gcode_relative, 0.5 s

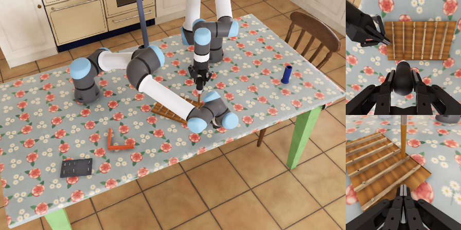R 544 114 792, -76 3 -65, 3 100 1, 0. L 439 118 961, 1 -1 -100, -79 -61 -1, 36. Camera 1603 -565 2151, -62 28 -73, 42 91 -1

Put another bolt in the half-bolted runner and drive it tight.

T2 G91 G1 X-1.9 Y-1.5 Z0.0 A0.0 B0.0 C0.0 S26.4
